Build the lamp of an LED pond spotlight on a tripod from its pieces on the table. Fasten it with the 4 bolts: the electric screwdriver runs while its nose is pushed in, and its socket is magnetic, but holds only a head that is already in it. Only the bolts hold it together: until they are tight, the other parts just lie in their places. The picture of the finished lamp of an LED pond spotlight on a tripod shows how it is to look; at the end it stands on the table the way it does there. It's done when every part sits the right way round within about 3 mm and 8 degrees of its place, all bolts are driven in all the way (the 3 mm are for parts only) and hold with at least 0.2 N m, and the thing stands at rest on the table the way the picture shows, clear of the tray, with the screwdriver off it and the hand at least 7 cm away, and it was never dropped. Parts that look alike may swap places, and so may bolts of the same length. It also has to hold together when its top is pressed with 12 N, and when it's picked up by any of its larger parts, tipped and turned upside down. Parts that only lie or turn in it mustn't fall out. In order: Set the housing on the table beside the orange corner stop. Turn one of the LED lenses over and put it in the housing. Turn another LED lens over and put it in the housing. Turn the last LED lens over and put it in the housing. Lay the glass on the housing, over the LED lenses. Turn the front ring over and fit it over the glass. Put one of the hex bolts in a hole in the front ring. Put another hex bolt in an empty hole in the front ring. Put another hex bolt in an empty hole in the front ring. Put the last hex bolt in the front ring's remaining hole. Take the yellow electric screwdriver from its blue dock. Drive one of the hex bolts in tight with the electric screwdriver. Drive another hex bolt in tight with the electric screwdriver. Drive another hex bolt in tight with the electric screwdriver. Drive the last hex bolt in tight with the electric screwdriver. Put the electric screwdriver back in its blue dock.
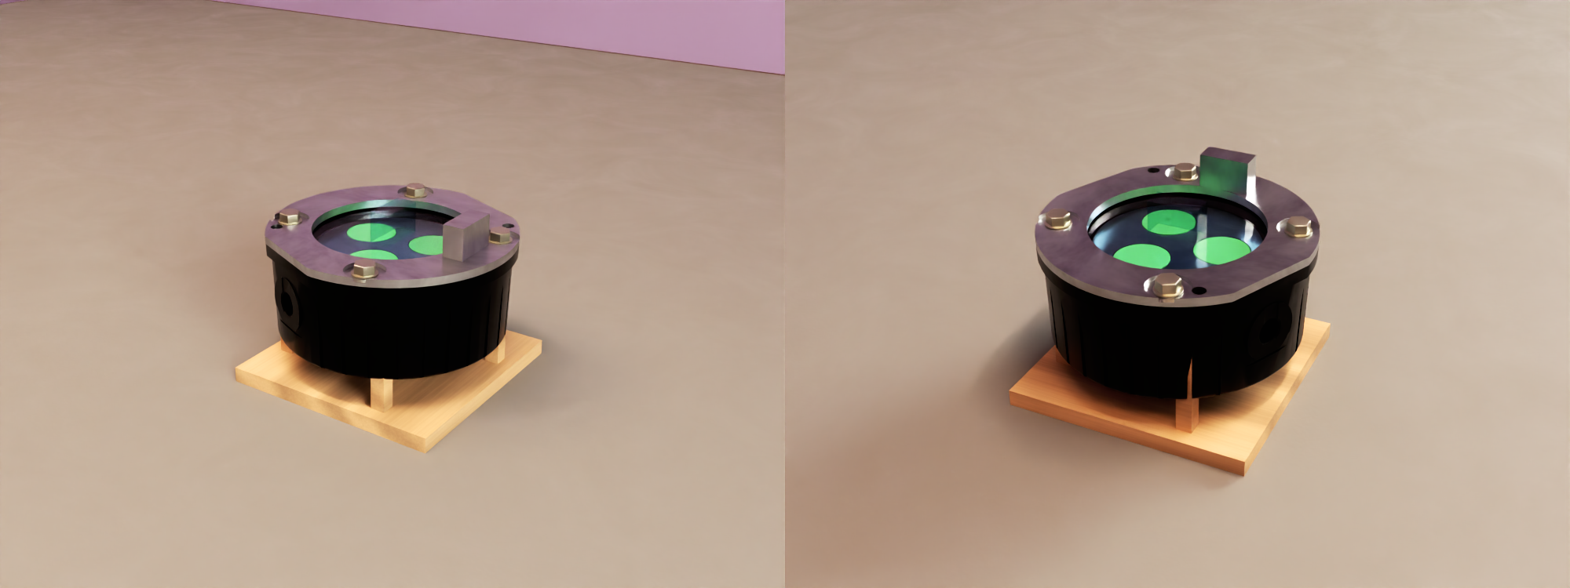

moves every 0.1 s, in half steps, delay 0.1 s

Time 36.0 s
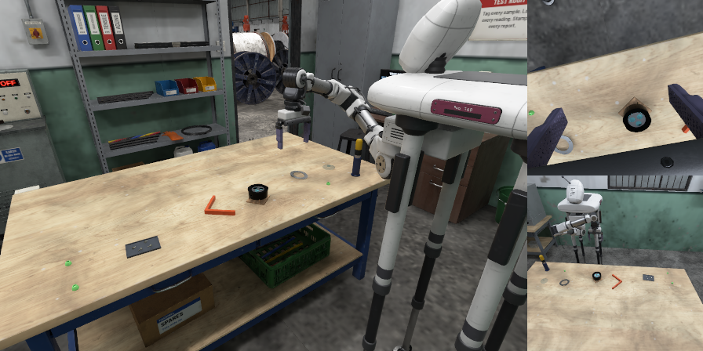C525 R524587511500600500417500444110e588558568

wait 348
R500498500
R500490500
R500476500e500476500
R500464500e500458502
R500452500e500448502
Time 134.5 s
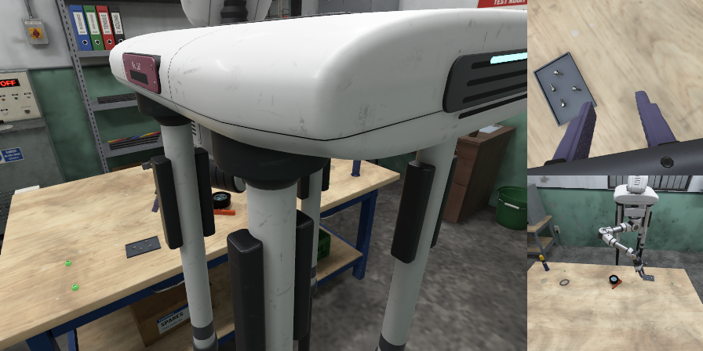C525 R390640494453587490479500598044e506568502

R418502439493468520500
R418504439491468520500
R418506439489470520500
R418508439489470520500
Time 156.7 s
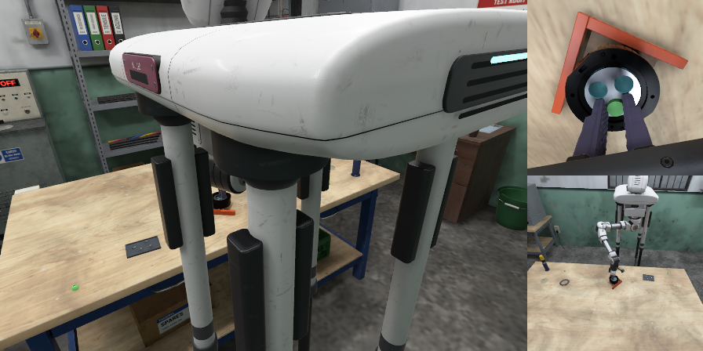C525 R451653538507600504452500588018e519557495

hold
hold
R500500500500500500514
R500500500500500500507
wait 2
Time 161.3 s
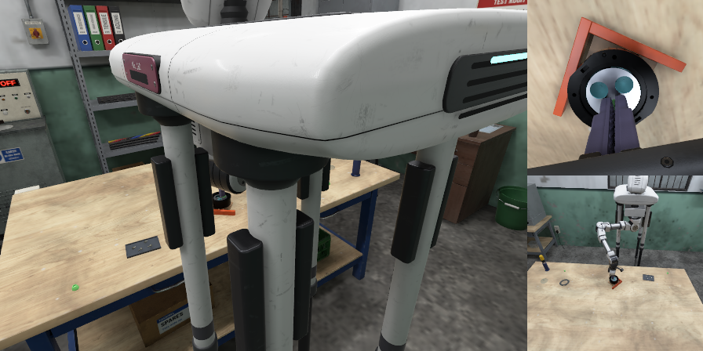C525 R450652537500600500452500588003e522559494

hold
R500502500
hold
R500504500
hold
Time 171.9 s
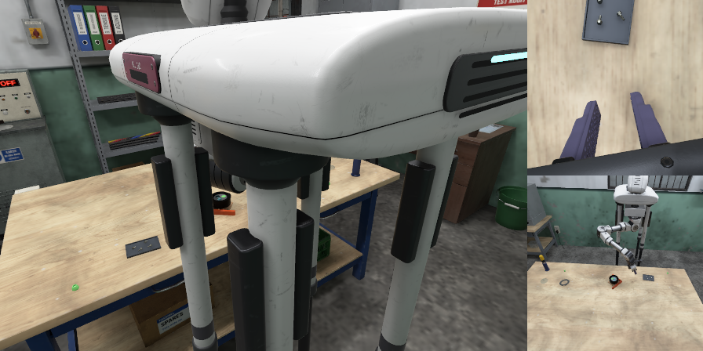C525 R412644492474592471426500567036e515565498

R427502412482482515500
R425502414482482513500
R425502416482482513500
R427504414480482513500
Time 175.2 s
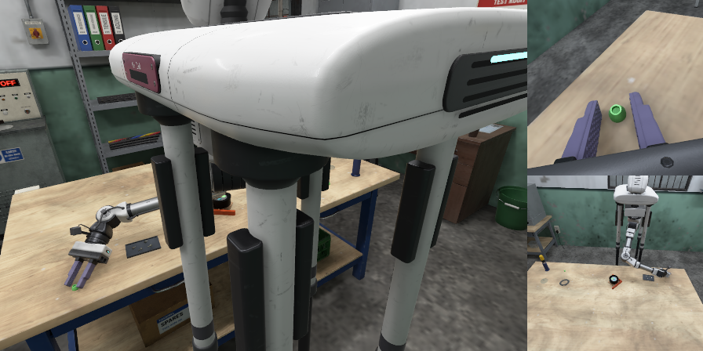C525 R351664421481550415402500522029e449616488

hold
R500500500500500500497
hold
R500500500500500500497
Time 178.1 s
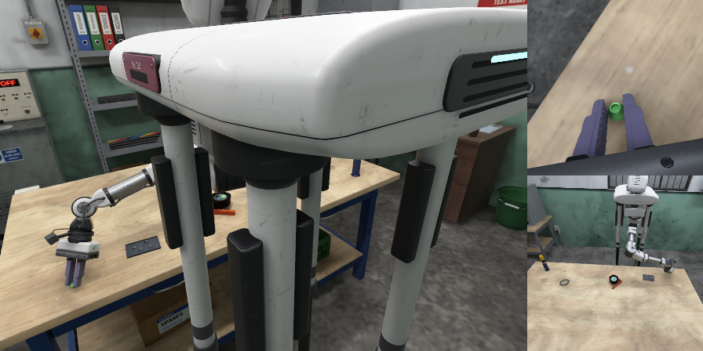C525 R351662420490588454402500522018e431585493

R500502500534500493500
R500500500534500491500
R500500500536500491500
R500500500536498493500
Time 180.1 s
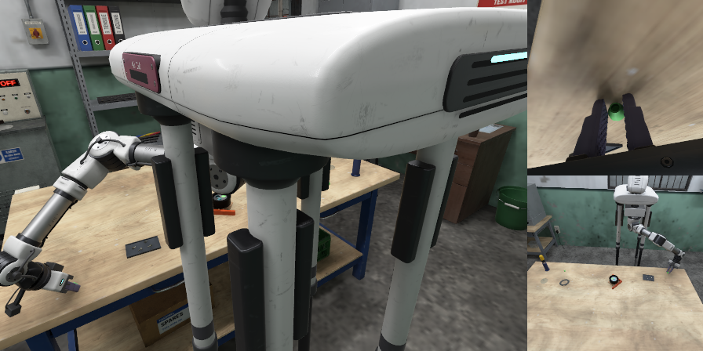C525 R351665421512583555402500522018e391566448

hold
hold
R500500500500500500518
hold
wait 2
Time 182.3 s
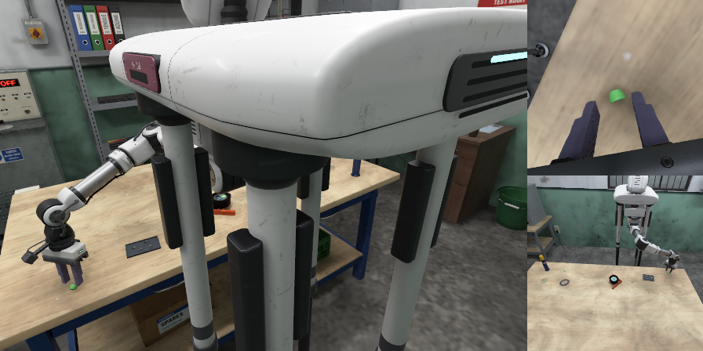C525 R352660422497599485402500521036e417569486

R500498500462500507504
R500498500462500509500
R500498500462500509500
R500498500462500509497
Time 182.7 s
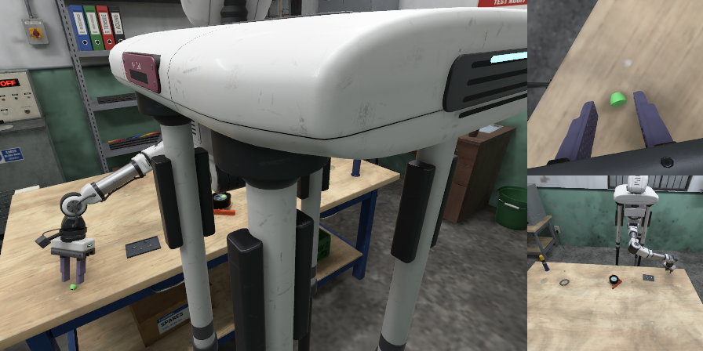C525 R352659422491590458402500521040e430581494

R500498500462500509500
R500498500462500507500
R500496500462500507500
R500498500462500507500
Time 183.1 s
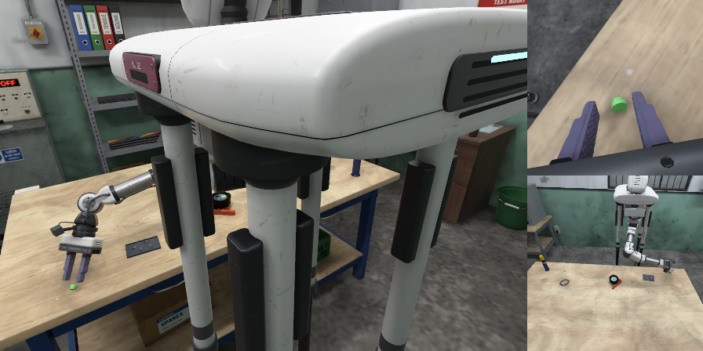C525 R352659422486574434402500521038e441596495

R500498500462500509500
R500498500466500507500
R500498500472500505500
R500500500480500503500
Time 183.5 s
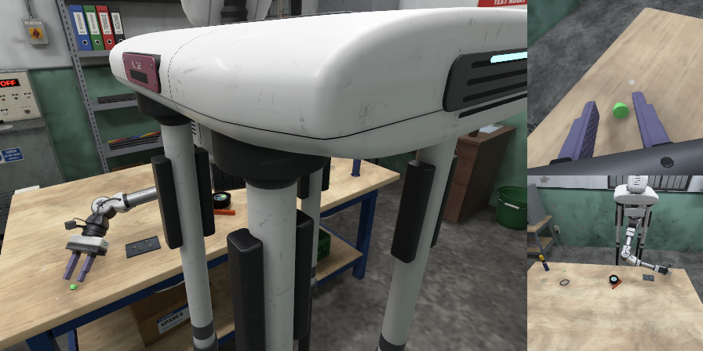C525 R352658422482554418402500521038e448610492

R500500500490500502500
R500500500496500502500
hold
hold
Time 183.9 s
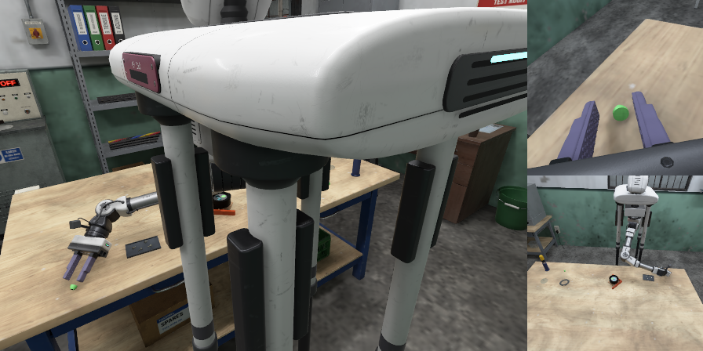C525 R352658422482550415402500521038e449613491

hold
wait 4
R500502500500498500496
R498508498500490500500
R496514496500484500490
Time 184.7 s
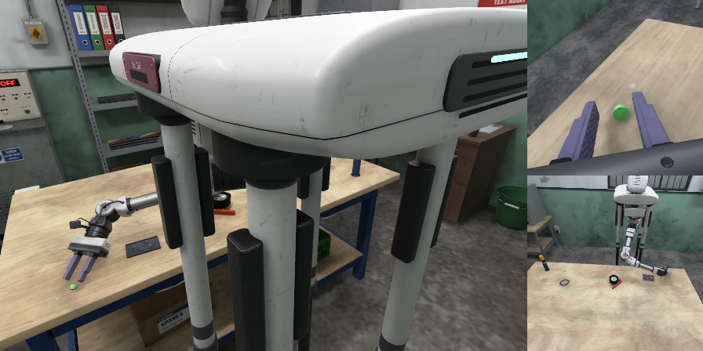C525 R352658422483550415402500520038e449613491

R496518496500482500500
R498520498500484500500
R498516498
R500510498
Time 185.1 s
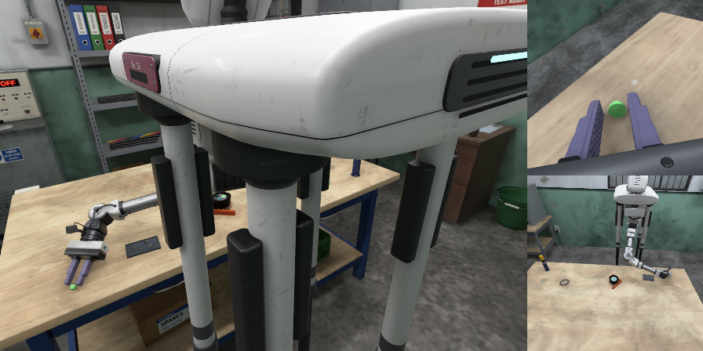C525 R351663421493550413400500508028e442613487

hold
hold
R500500500500500500473
hold
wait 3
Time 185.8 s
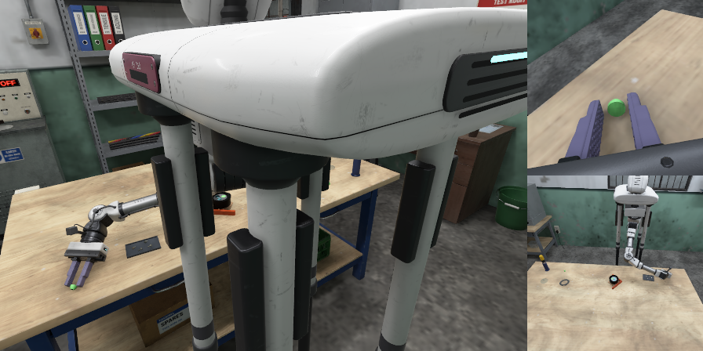C525 R351663421493550414400500508026e442614487

hold
hold
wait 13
R500496500
R500476500
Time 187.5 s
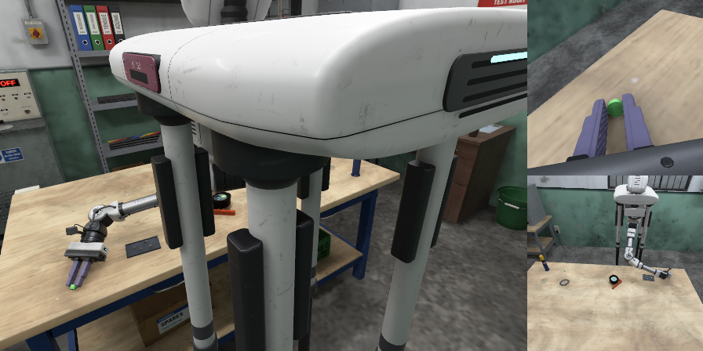C525 R351663421493550414400500508018e442614487

R498458502
R500468502
R500488500
R500500500
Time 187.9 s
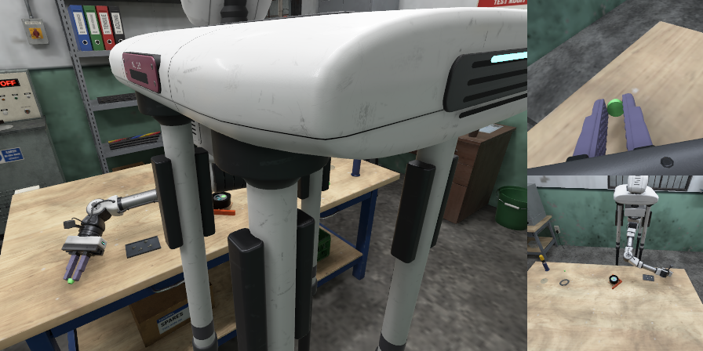C525 R351657421493550414400500508018e442611489

hold
hold
hold
B500497500
B499493500
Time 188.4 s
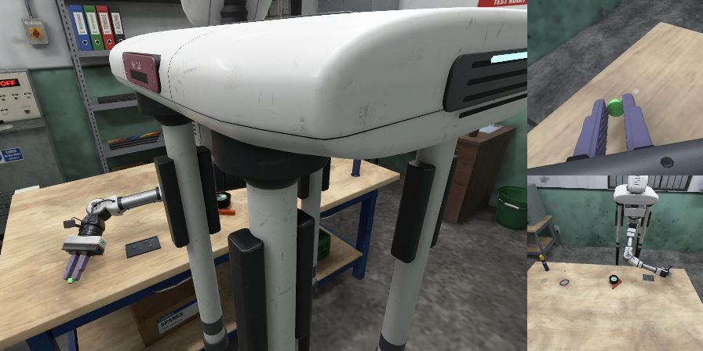C525 R351657421493550414400500508018e442611489

B499490500
B498486500
B498483500
B498480500
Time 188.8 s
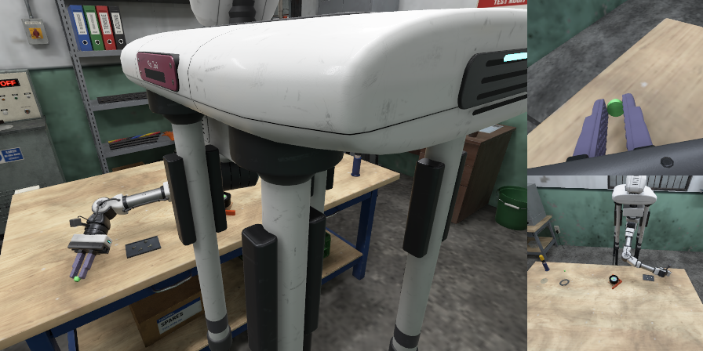C525 R356657424493550414400500508018e448611491

B498477500
B497473500
B496470500
B496468500
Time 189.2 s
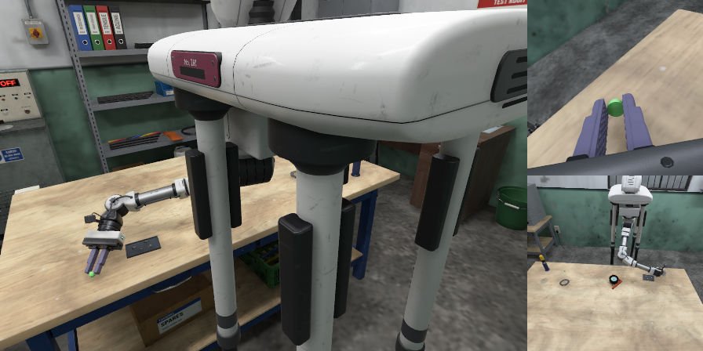C525 R365657428493550414400500508018e455611495

B496466500
B496464500
B496462500
B496460500
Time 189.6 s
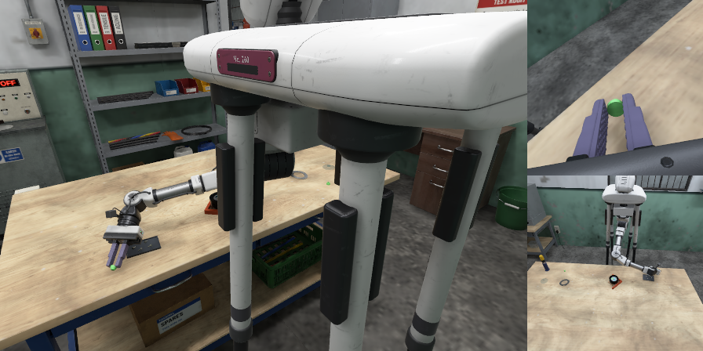C525 R380657436493550414400500508018e472611504

B495458500
B495457500
B495456500
B495455500
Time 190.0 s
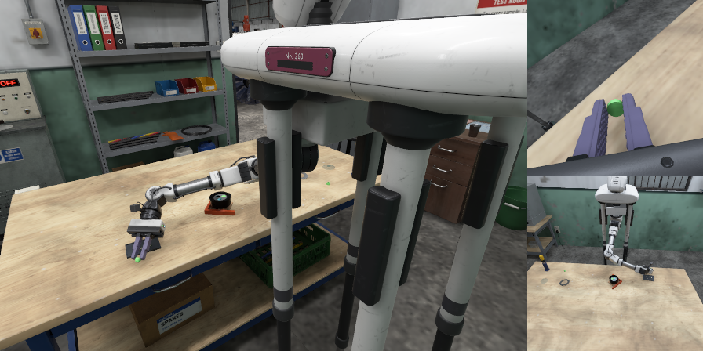C525 R397657445493550414400500508018e488611513

B495455500
B495455500
B495455500
B495456501
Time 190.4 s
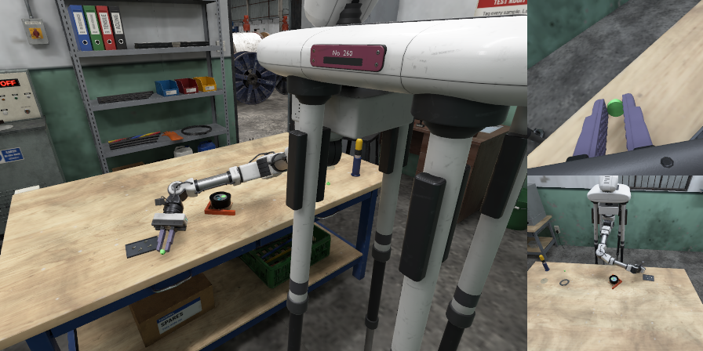C525 R414657454493550414400500508018e506611522

B495457501
B495458500
B495459500
B495460500
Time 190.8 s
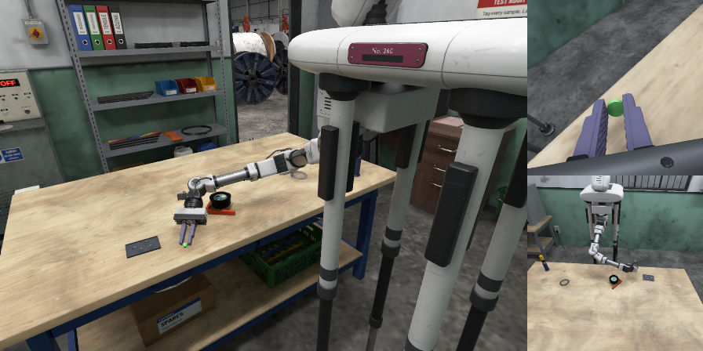C525 R429657462493550414400500508018e518611528

B496462500
B496465500
B496467500
B497469500
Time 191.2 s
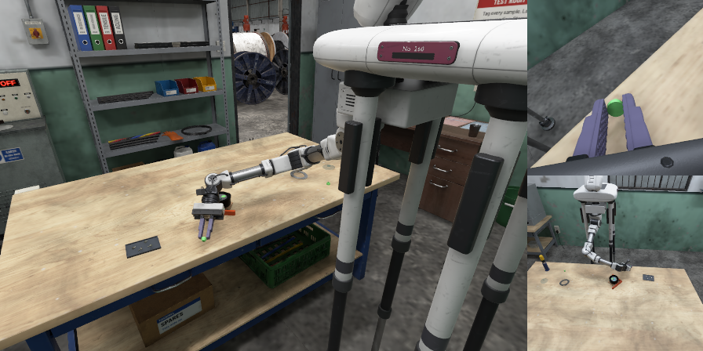C525 R445657470493550414400500508018e536611538

B497472500
B497475500
B497478500
B498482500
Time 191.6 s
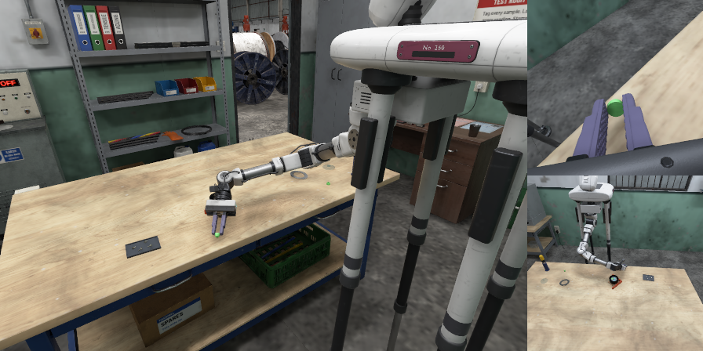C525 R454657475493550414400500508018e544611542

B499485500
B499488500
B499492500
B499495500
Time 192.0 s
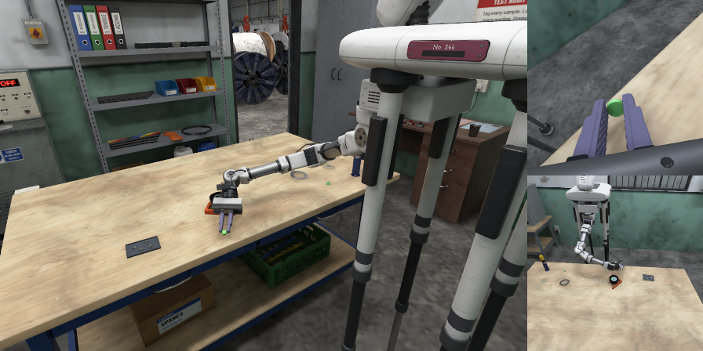C525 R459657478493550413400500508018e551611545

hold
hold
hold
hold
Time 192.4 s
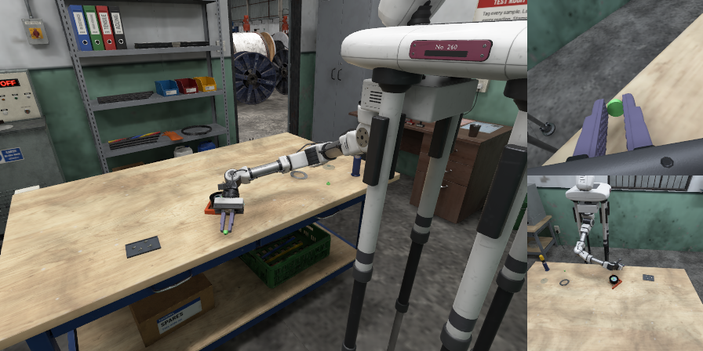C525 R460657478493550414400500508018e551611545

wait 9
R500498500
R500492500
R498480506504496500500
R496466516508492500500
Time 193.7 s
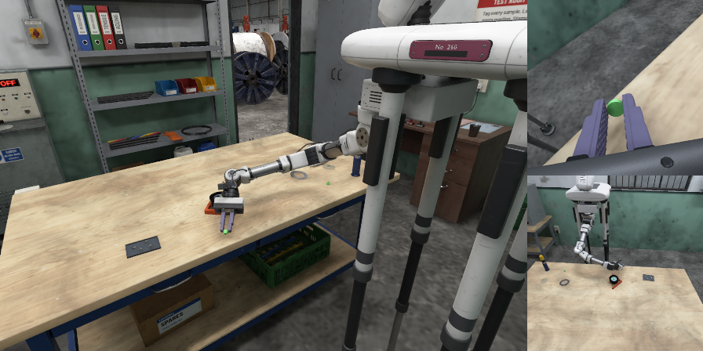C525 R460656478493550414400500508018e551611546

R493460528514486500500
R489462540522478501500
R487468548526474501500
R486474550526474501500
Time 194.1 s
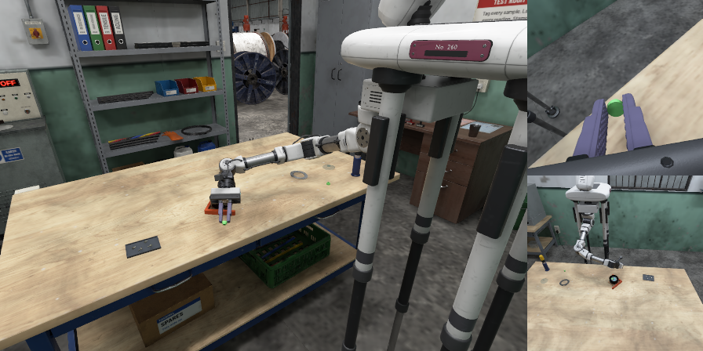C525 R458648485504561421400499495018e543598548

R486480550526474503500
R486484550526474505500
R486488550526474507500
R486490550526474509500
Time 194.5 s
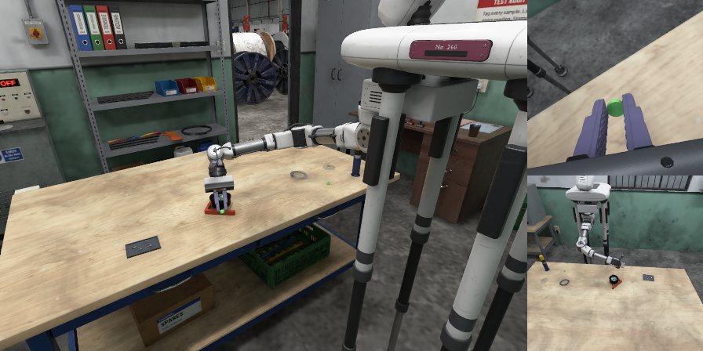C525 R455644496516575436403500475018e534587546

R487494548526474509500
R487494548526474509500
R486496550526474511500
R486496550524474513500
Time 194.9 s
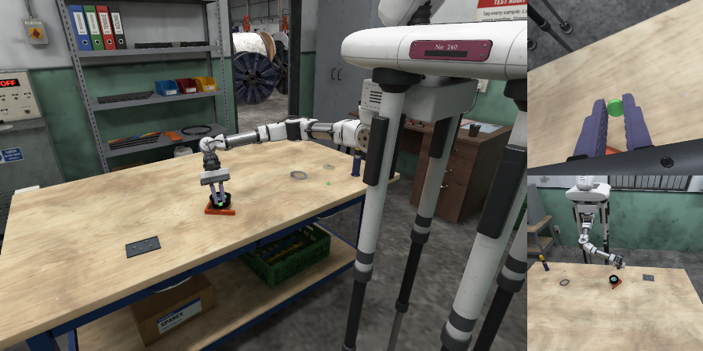C525 R452642506522587455410500457018e528579544

R486498550524474515500
R487498548524474515500
R487500548521474517500
R487500548521474517500
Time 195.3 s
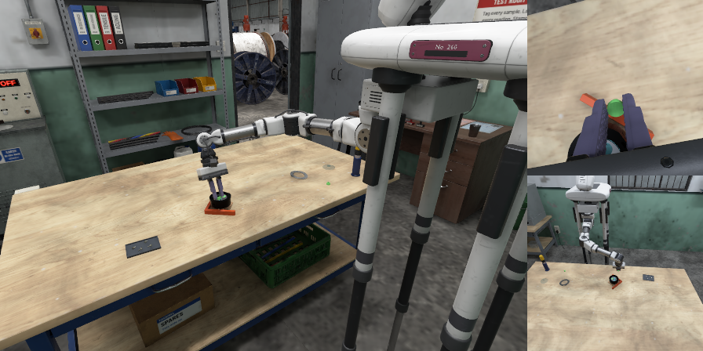C525 R449642517519595475420500440018e528573544

R488502550519474519500
R486504550519474519500
R486508550517474519500
R487510548517474521500
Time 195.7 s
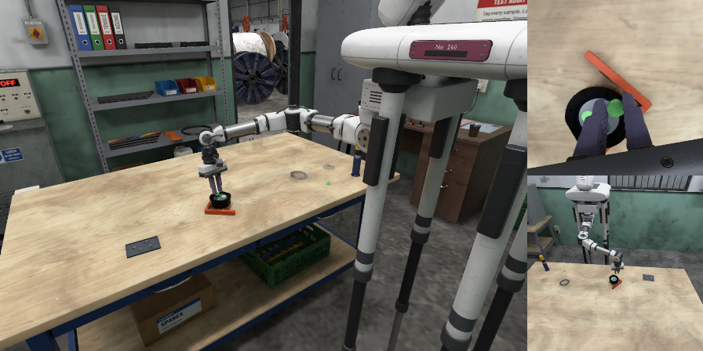C525 R447642528509599492434500425018e530570546

R489514548515476520500
R491520540511480518500
R493522526508488512500
R496518510504494506500
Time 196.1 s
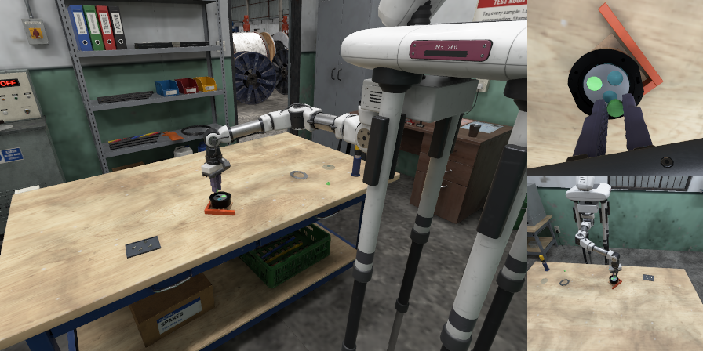C525 R445645536497600502446500416018e535570549

R500510504
hold
hold
hold
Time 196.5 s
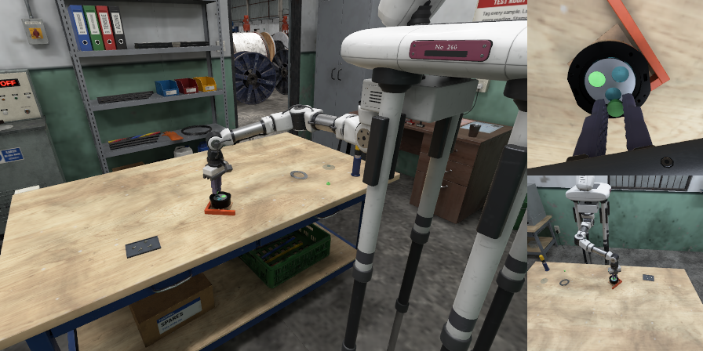C525 R444648538494600504448500414018e536571550

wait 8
R500502500
R502508500
R504514500
R504518500500502500500
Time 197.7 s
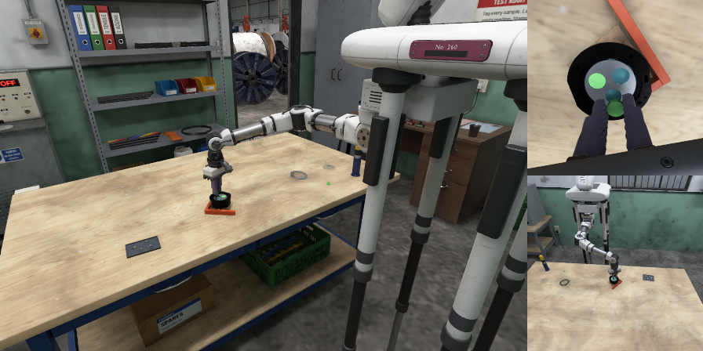C525 R445649538494600503448500414018e536572550

R504520498
R502516498
R500508500
hold
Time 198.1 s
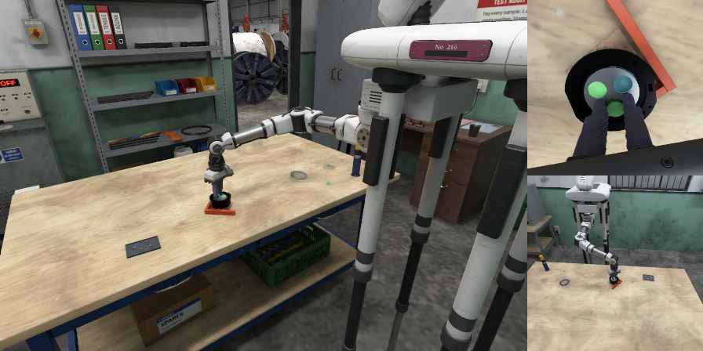C525 R445653537494600503448500415018e536574550

R500502500
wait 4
R500500500500500500515
R500500500500500500507
hold
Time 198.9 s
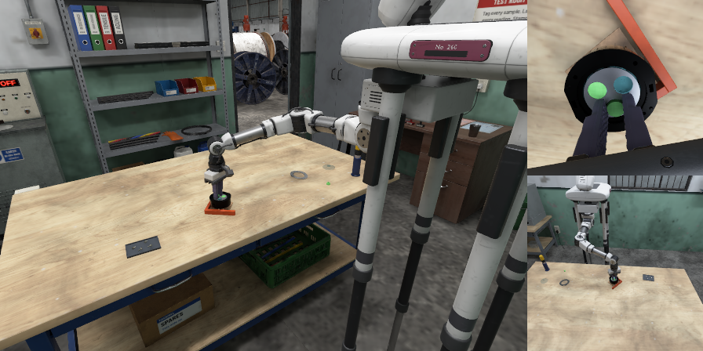C525 R445653538494600504448500415018e536574550

hold
hold
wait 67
R500496500
R500490500500500500504
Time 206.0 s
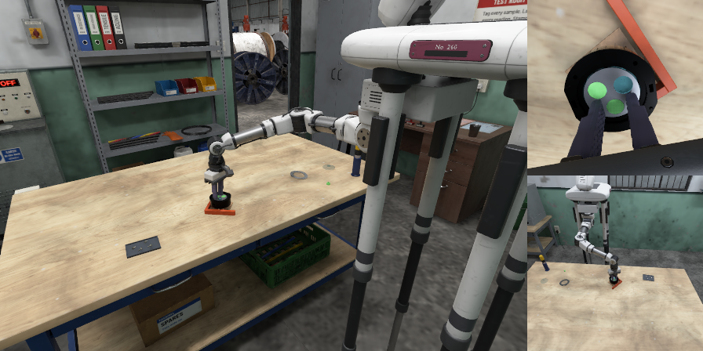C525 R445653538494600503448500415025e536574550

R508480504500504500500
R522468509500512500500
R540468515500524500500
R555476522500534500500
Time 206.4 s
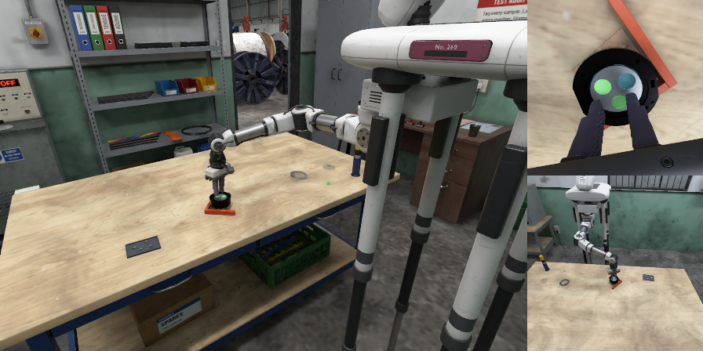C525 R447649538494600504444500417025e538571551

R561486526500538498500
R563492524498538498500
R563494524498538500500
R563492526500538500500
